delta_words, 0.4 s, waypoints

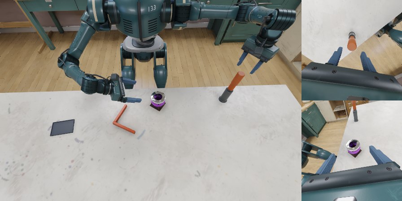R -78 553 429, 83 50 23, 27 0 -96, 104. L 429 465 494, 0 100 0, -60 0 80, 56. Base. Camera 724, -1 83 56, 100 1 0

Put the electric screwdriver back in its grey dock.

done
